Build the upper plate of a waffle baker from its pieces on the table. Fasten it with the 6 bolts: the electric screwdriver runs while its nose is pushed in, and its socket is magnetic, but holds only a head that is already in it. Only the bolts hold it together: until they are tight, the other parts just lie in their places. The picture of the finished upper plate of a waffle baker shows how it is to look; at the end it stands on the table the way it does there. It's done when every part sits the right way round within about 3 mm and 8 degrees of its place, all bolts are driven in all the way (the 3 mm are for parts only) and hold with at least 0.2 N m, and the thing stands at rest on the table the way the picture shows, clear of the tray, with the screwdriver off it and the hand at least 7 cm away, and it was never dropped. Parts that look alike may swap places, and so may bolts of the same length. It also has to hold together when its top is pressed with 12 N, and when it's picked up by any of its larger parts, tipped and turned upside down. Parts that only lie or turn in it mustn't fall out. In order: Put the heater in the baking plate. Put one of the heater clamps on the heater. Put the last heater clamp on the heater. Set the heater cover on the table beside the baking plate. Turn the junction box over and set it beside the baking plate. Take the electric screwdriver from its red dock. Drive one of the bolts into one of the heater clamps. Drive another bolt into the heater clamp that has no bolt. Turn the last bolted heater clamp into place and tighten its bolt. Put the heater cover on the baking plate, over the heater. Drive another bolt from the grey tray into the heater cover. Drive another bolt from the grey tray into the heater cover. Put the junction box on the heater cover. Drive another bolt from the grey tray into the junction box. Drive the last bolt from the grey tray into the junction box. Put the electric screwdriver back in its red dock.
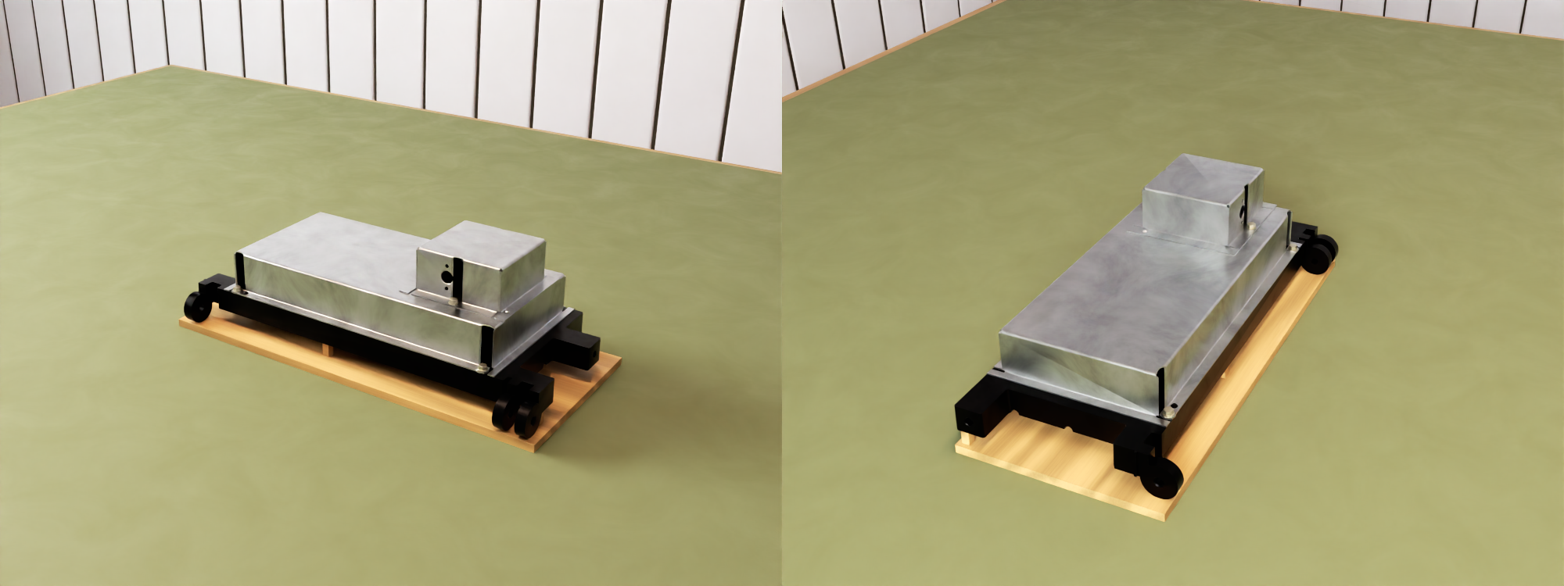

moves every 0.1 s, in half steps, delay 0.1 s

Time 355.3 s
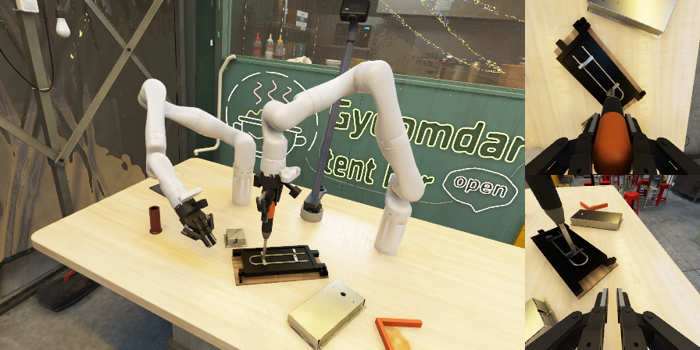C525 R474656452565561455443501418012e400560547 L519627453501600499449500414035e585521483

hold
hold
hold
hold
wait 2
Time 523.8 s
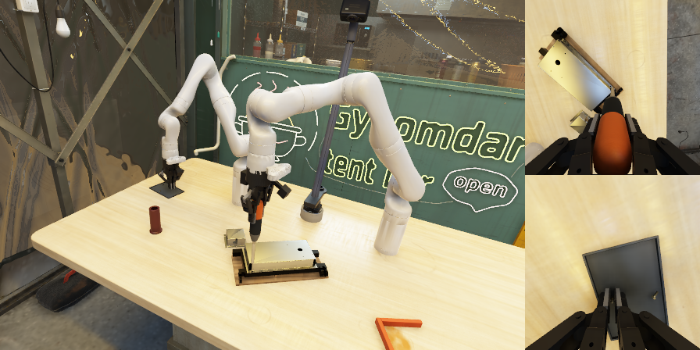C525 R406677582500600501424501435006e440538620 L509618435500600500444500417035e575529474

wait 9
R500498500
R499496498
R497496495
R496498493
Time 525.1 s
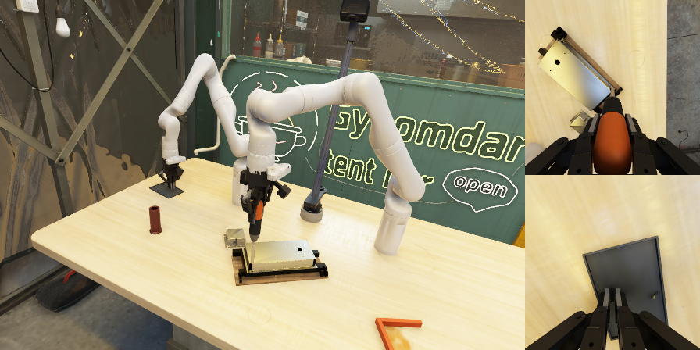C525 R406676581500600501424501435006e440538620 L509618435500600500444500417035e575529474

R496498493
R497500495
hold
R499502498
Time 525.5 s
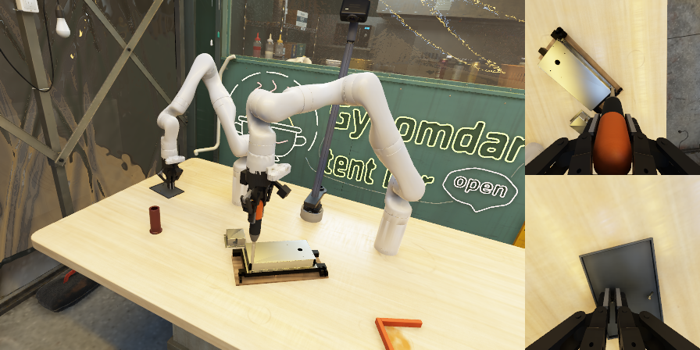C525 R405676580500600501424501435006e439538619 L509618435500600500444500417035e575529474

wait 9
R500500500500500500514
R500500500500500500506
hold
hold
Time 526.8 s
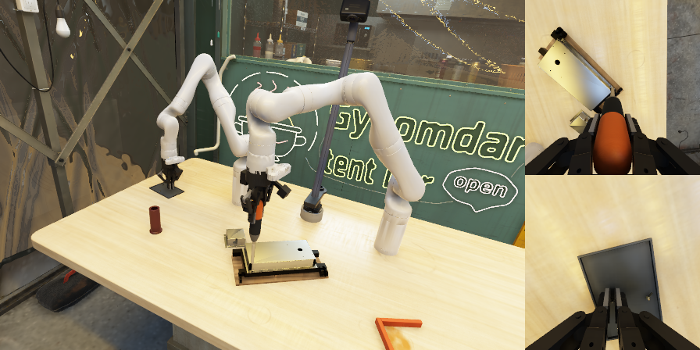C525 R405676580500600501424501435010e439538619 L509618435500600500444500417035e575529474

hold
hold
R500498500
R499494503
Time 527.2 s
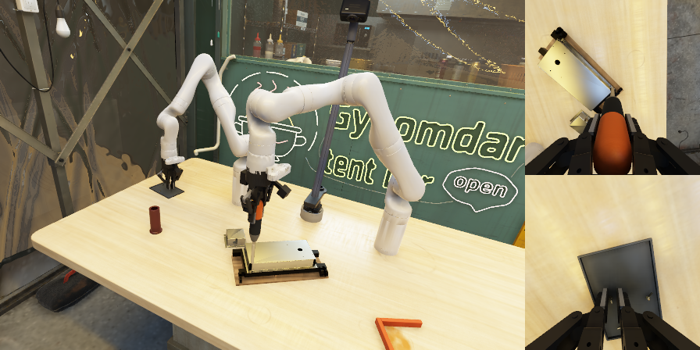C525 R405676580500600501424501435012e439538619 L509618435500600500444500417035e575529474

R496488505
R493484508
R489480510500500500497
R489480513
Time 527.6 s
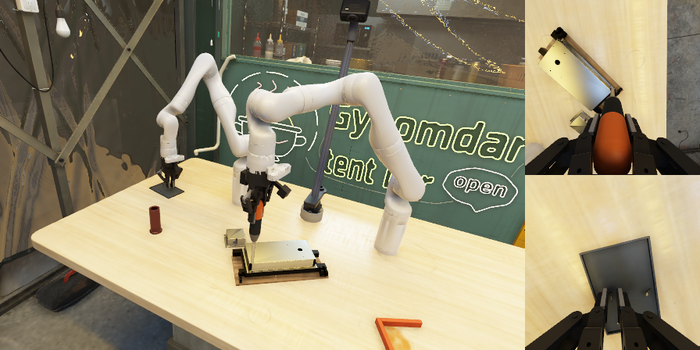C525 R404674580500600501424501435012e441537620 L509618435500600500444500417035e575529474

R489482510500500500506
R493490508
hold
hold
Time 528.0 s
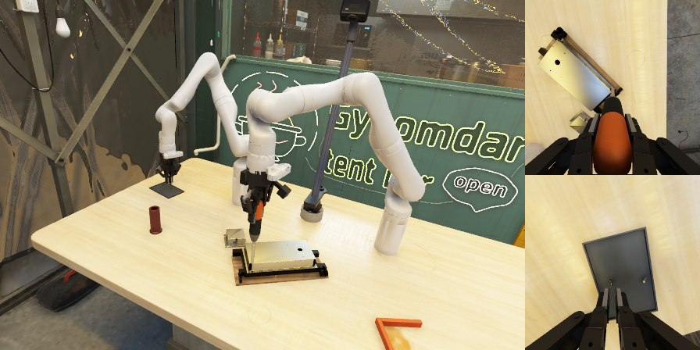C525 R402670583500600501424501435008e444536621 L509618435500600500444500417035e575529474

hold
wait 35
R500500500500498500500
R498504501500494500500
R497508504500490500500
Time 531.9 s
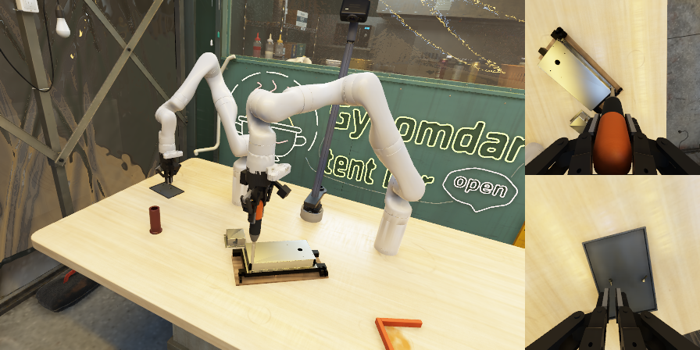C525 R402670583500600501424501435008e443536621 L509618435500600500444500417035e575529474

R499514503500486500500
R499516503500484500500
R499518503500484500500
R499516503500488500500
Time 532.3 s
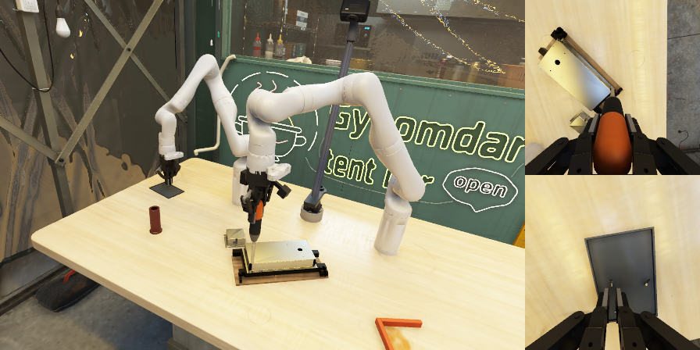C525 R402673584500600501430501428008e442539623 L509618435500600500444500417035e575529474

R500514500500492500500e490506498
R500510500
R501508502
R501506502
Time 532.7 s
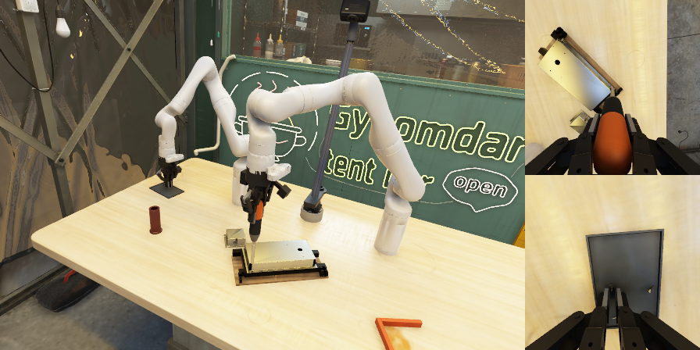C525 R402676584500600501435501424008e440541624 L509618435500600500444500417035e575529474

hold
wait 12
R500500500500500500495
hold
hold
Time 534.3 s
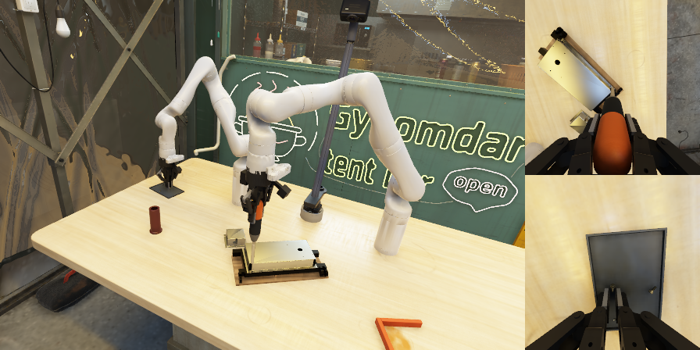C525 R402677584500600501435501424008e440541624 L509618435500600500444500417035e575529474

hold
hold
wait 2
R501498502
R501494502
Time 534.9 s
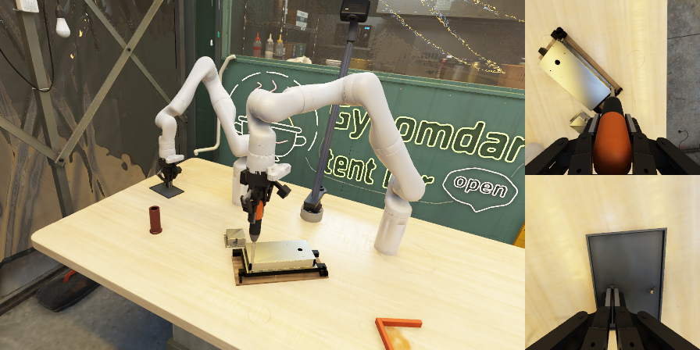C525 R402677584500600501435501424002e440541624 L509618435500600500444500417035e575529474

R500484500
R499476498
R498472501
R500474500
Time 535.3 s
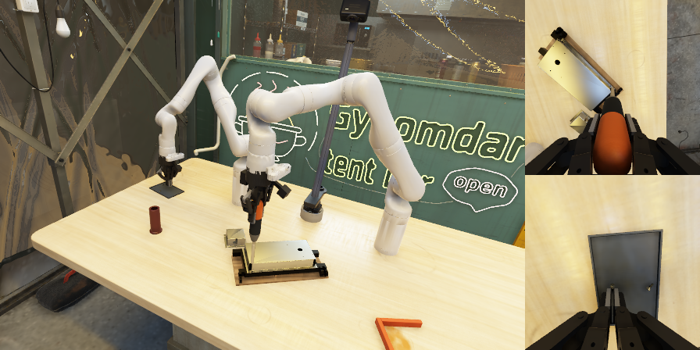C525 R402674584500600501435501424002e442540624 L509618435500600500444500417035e575529474

R500478500
R502482499
R500488500
R500496500
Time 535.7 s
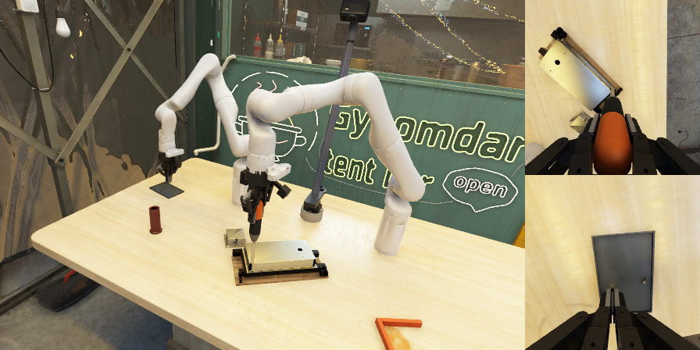C525 R402669584500600501435501424002e445537623 L509618435500600500444500417035e575529474

hold
hold
hold
hold
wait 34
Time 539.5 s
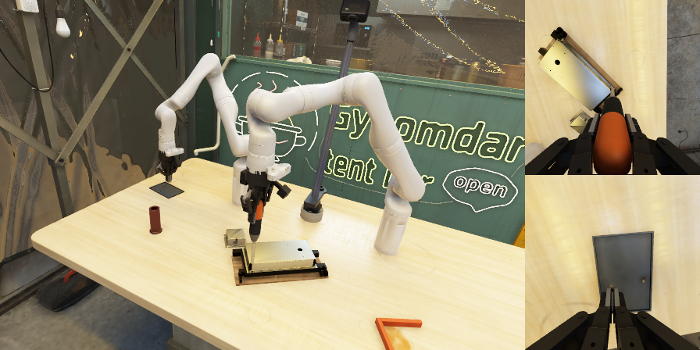C525 R402668584500600501435501424002e445537623 L509618435500600500444500417035e575529474

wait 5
R504496491499500498500 L500496500501504502500
R512492480498500496500 L500496500501512502500
R522482459496500493500 L497494499503520505500
R531476439493500490500e496486480 L494492501504528507500
R542468421492498489500 L493490499503536510500
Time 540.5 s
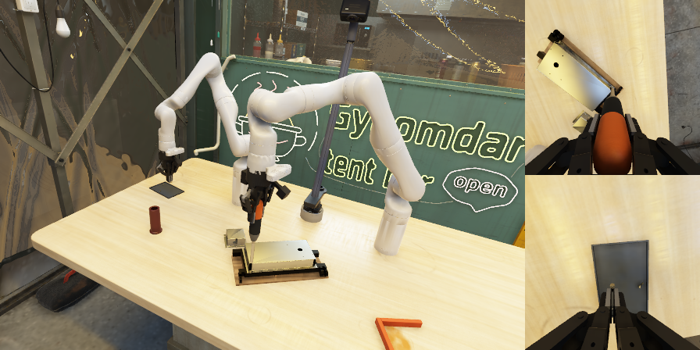C525 R404666580503600499435501424002e445536622 L509617435498600501437500422035e577528473

R551462412491498487500 L492490497504542512500
R555456406488498486500 L492490497504546512500
R557456407487498484500e492490477 L492486497504546512500
R555460406487498484500 L491486500503546514500
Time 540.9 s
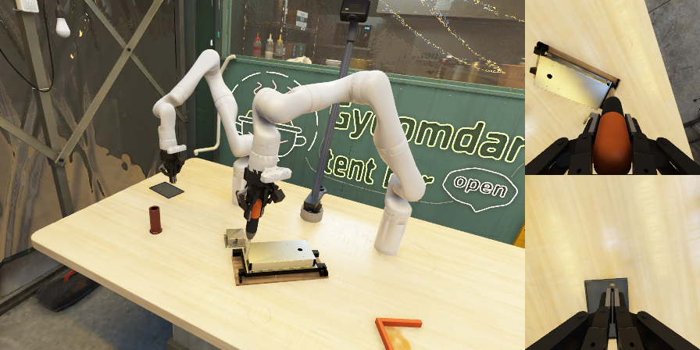C525 R414658562511599493436502423002e444533617 L507616434492600506417497444035e580527469

R551462403487498484500 L492488497501546515500
R553468402488498481500 L493490499501546515500
R554472401488498481500e465506471 L493488499499546516500
R556482400486498482500 L492486497498546517500
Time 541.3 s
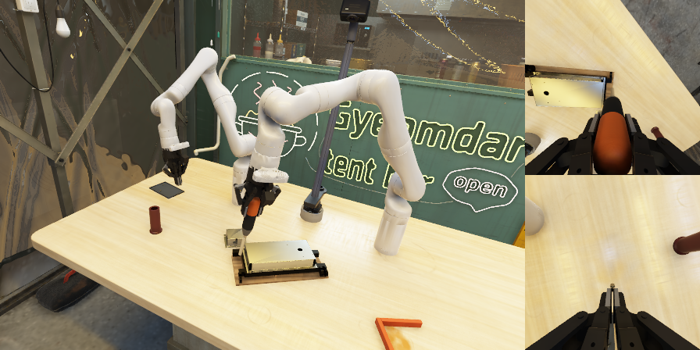C525 R426650542522596485438503422002e441531611 L505614434485598511404488475035e584525465

R554492401487498484500 L495488498498544517500
R553498400486498482500 L493488499498544517500
R555498399484498483500e442526458 L492488497498544517500
R555500399484500483500 L492488497496544518500
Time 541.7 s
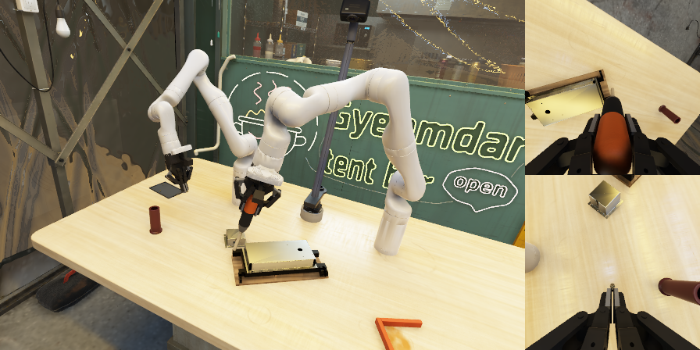C525 R436648524532592479439503421002e430534603 L503612433478596515403477504035e588524461

R555502403487500484500 L494490497497544520500
R554502404487500484500 L492492497496542518500
R554504401485498485500 L490496498496536518500
R553510400485498485500 L488504504497530515500
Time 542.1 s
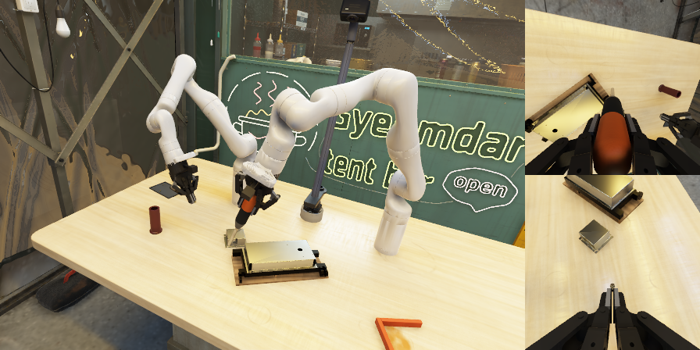C525 R449648501544585471440503420002e418540592 L501610433471593521415465539035e592523456

R554516401485500485500e440552430 L492510502497520511500
R553522402485500485500 L493510504497512506500
R553526402485500485500 L494510505499506503500
R553530402487500484500 L497506504
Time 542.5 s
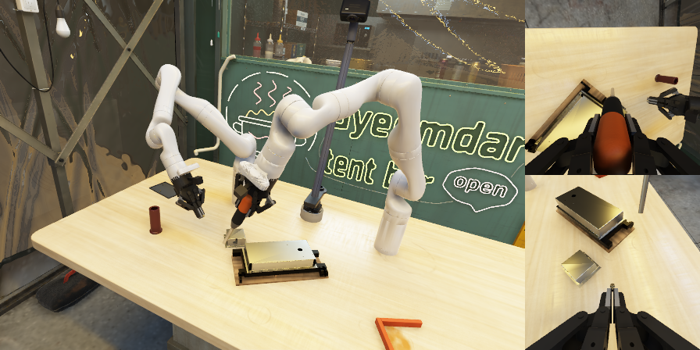C525 R461651480554576464442502419002e405551577 L498612433467591523426459553035e593524453

R553530402487500484500 L498502501
R549528409486500487500e465572417
R543526419487500489500
R535520437491502491500
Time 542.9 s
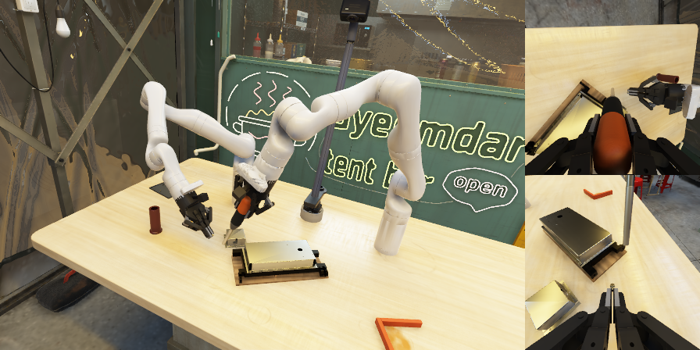C525 R472657460562566458443502418002e396567558 L498613434467591524426459554035e593524453

R523516454495502494500
R513508473495500496500
hold
hold
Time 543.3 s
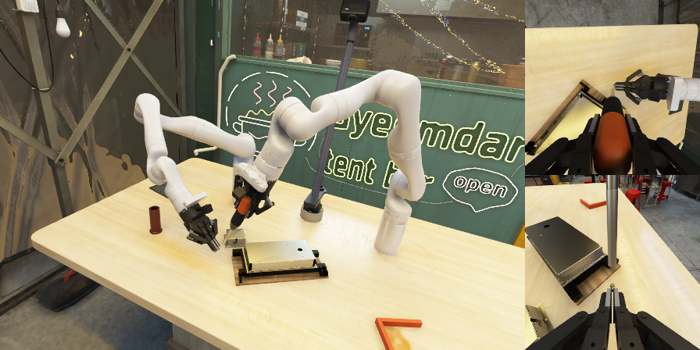C525 R478660450566561456443501418002e393576549 L498613434467591524426459554035e593524453

hold
hold
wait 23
L500500500
L496502502
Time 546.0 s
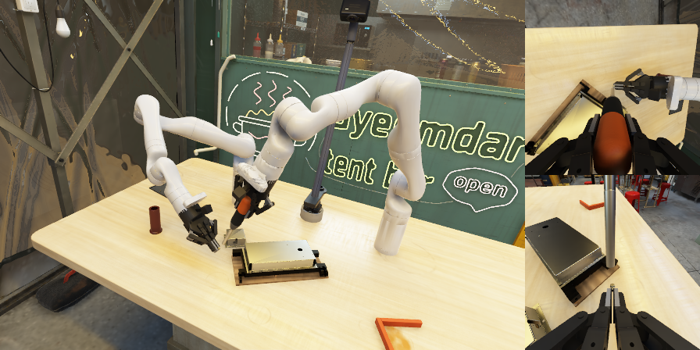C525 R478660450566560455443501418002e393576549 L498613434467591524426459554035e593524453

L495506503
L493510504
L490512503
L490514503
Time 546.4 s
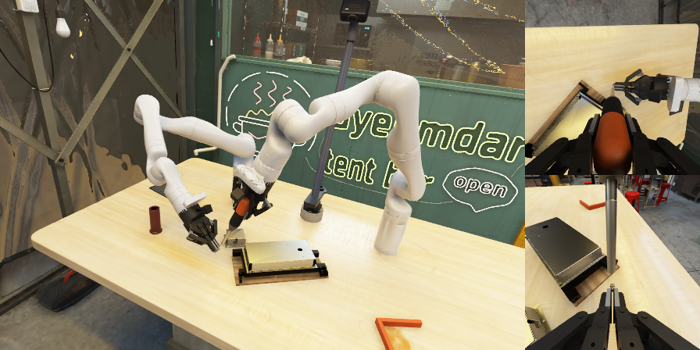C525 R478660450566560455443501418002e393576549 L496615434467591524426459554035e592525453

L491512505
L495508503
L496504502
hold
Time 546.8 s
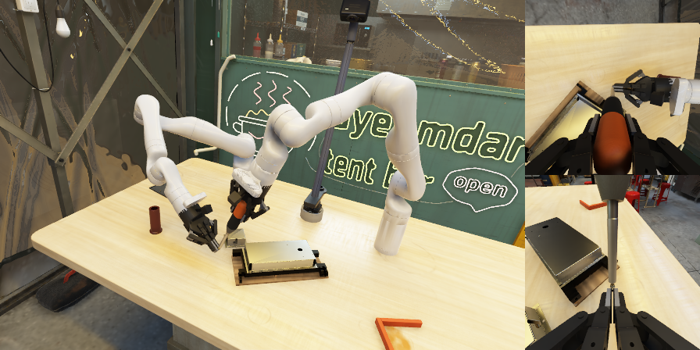C525 R478660450566560455443501418002e393576549 L495617435467591524426459554035e590526452

hold
L500498500
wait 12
L500500500
hold
L498502501
L498504501
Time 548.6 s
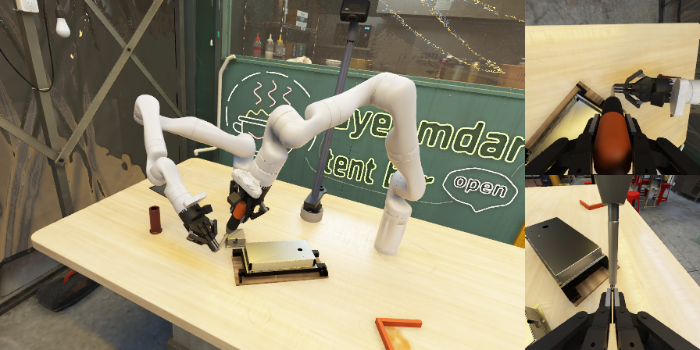C525 R478660450566560455443501418002e393576549 L495618435467591524426459554035e590526452

hold
L500502500
hold
L498502501
hold
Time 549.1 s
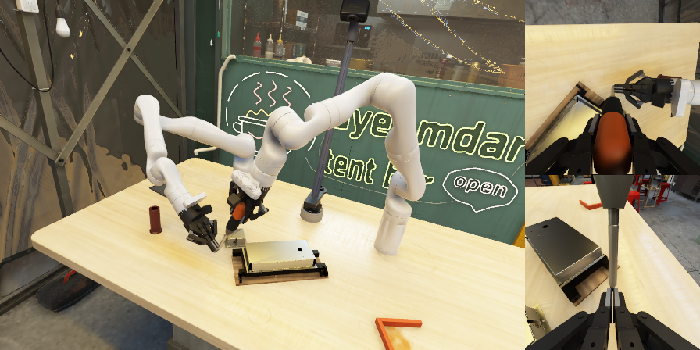C525 R478660450566561455443501418002e393576549 L494619435467591524426459554035e589527452

hold
hold
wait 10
L499500503502496499500
L499500503504490498500
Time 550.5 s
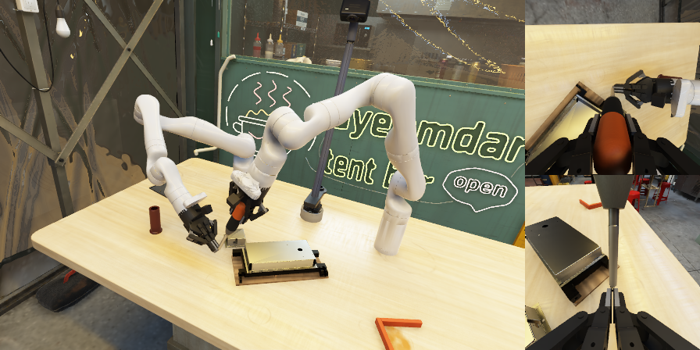C525 R478660450565561455443501418002e393576549 L494619435467591524426459554035e589527452

L499500503507480496500
L498500501511470494500
L498500501515460490500
L498498501517454489500
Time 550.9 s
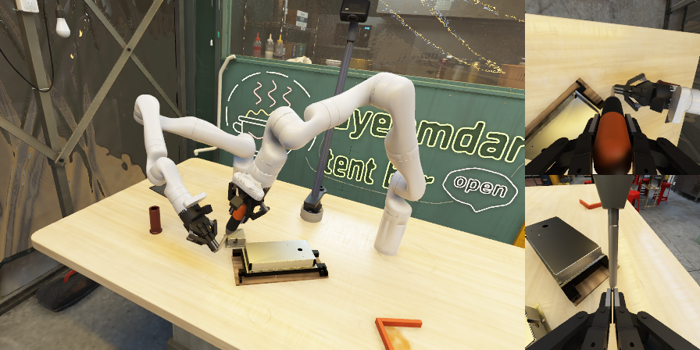C525 R478660450565561455443501418002e393576549 L494619435467591524418460541035e589526453

L500500500519450488500
L498500501519448488500
L498500501518448486500
L498498501518448486500
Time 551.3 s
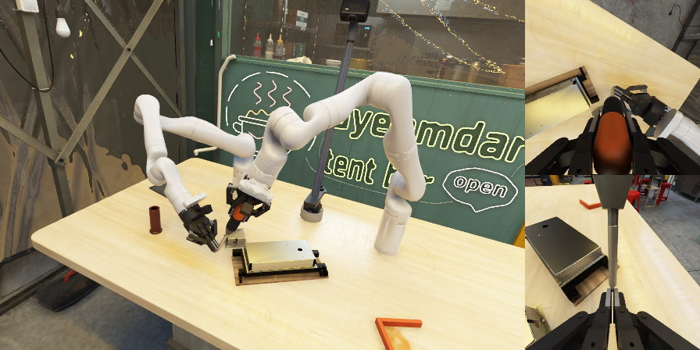C525 R478660450565561455443501418002e393576549 L495619435467591524407465504035e588526456

L500500500519448488500
L499500498519448488500
L499500498519448488500
L497500499518450486500
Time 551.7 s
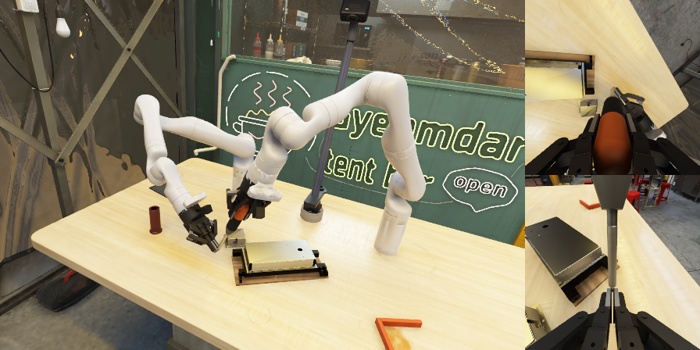C525 R478660450566561455443501418002e393576549 L496619435466591524410476464035e586526458

L498500501518450486500
L500500500518448486500
L500498500516452487500
L499498498513460491500
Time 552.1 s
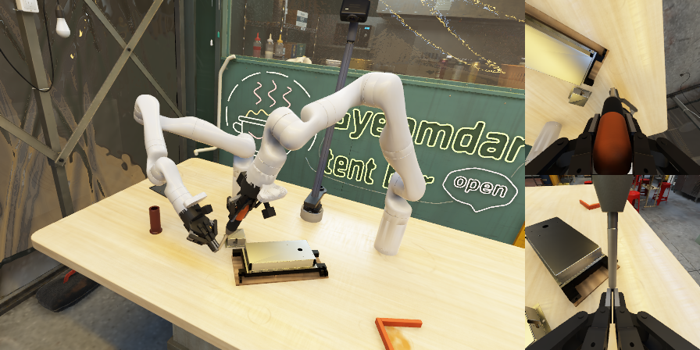C525 R478660450566561455443501418002e393576549 L496620436467591524428492431035e584526461

L499498498510470493500
L499498498506478495500
L499498498504488495500
hold
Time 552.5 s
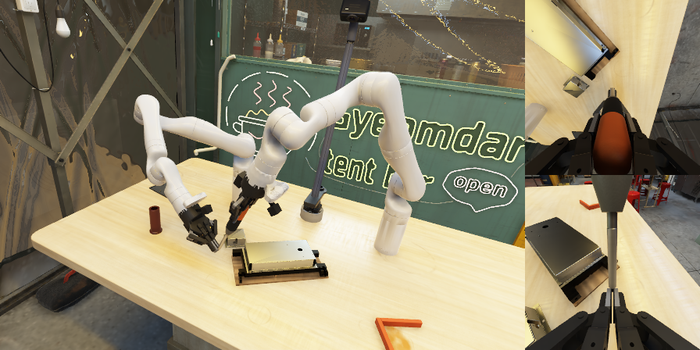C525 R478660450566561455443501418002e393576549 L496620436467591524446502416035e583526462

hold
hold
hold
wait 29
R500500500500500500506
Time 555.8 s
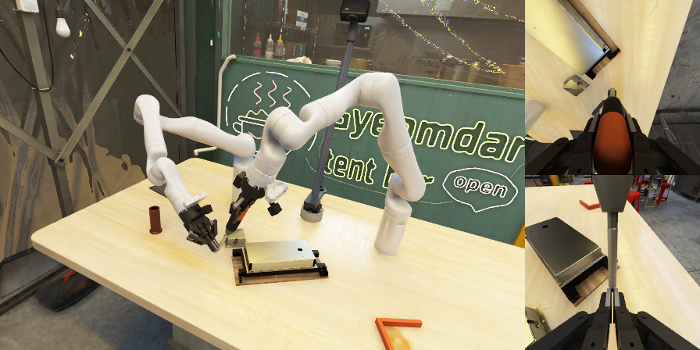C525 R478660450566561455443501418002e393576549 L496620436467591524447504415035e583527462

hold
hold
hold
L500496500
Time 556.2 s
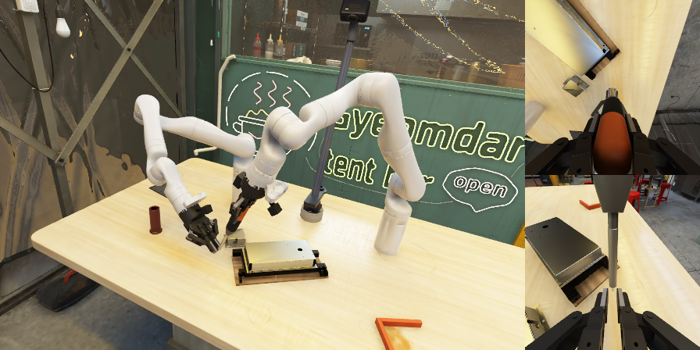C525 R478660450566561455443501418012e393576549 L496620436467591524448503415035e583527462

L502492499
L504488498
L509482495
R498498501 L516480496
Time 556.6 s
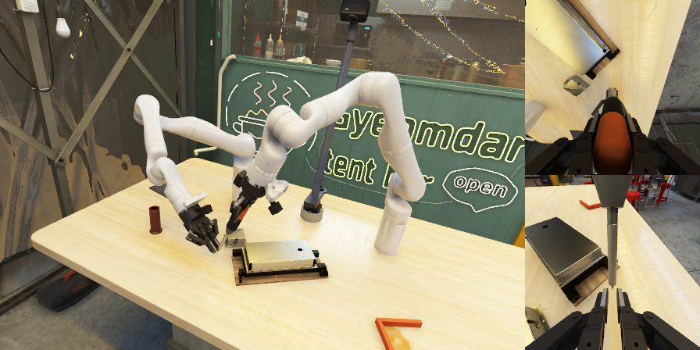C525 R478660450566561455443501418012e393576549 L496618436467591524447503415035e583526462

R495494503 L532480497496500497500
R489490506 L548484502495500494500
R489486508 L570488508493502490500
R487486509 L586492514491502487500
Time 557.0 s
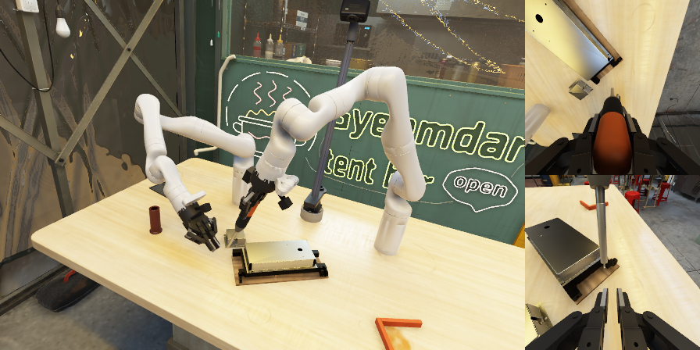C525 R476659451566561455443501418012e393576550 L504615436470593521448502415035e588523464

R489490508 L600496518488504486500
R491494505 L608498516487504484500
R496496502 L610500512488502481500
R498498501 L610500512488502481500
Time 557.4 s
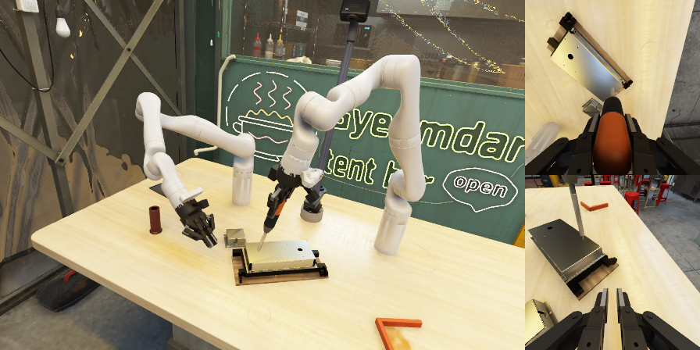C525 R474657452566561455443501418012e393575553 L526615439480597513446501416035e599515473

L612500511488504481500
L611500514489504483500
L603504516489504483500
L591510513490502485500
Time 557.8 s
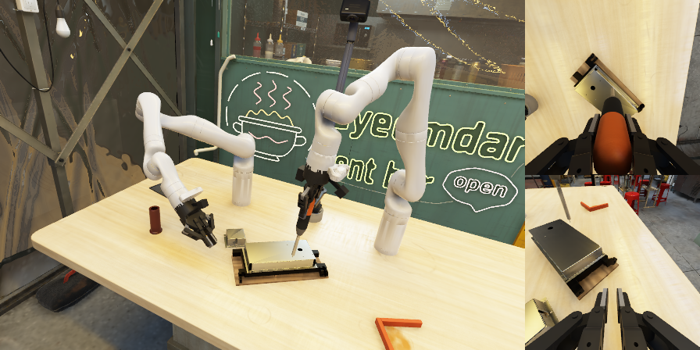C525 R474656452566560455443501418012e393575554 L549615442492600505444500417035e612509480

L567520512493502488500
L546528510495502491500
L523532509
L507530505499500498500
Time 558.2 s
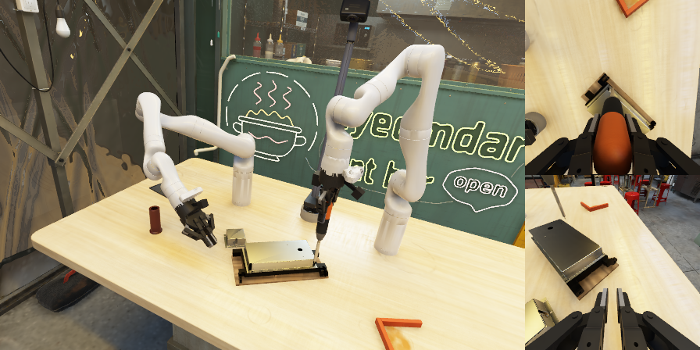C525 R474656452566560455443501418012e393575554 L561619444499600501443500418035e620507484

L502520504
L501510502
hold
hold
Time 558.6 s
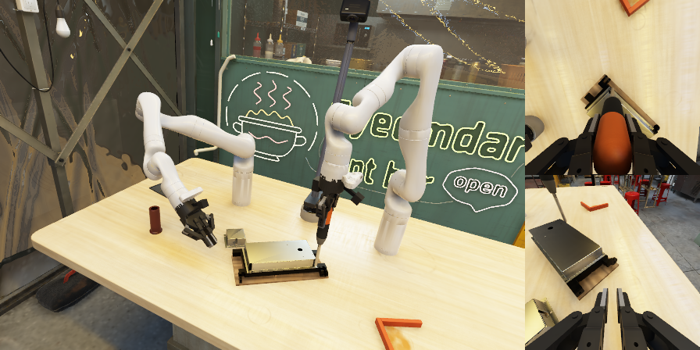C525 R474656452566561455443501418012e393575554 L562624445500600500443500418035e618507484

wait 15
L499498503
L500498504
L501500506
L499500507
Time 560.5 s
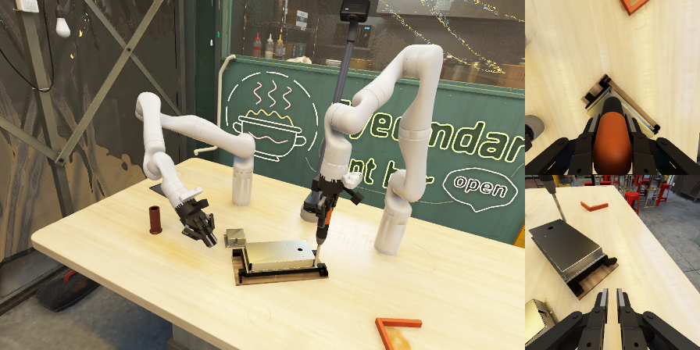C525 R474656452566561455443501418012e393575554 L562624445500600500443500418035e618507484

L499500507
L498500505
L499502503
hold
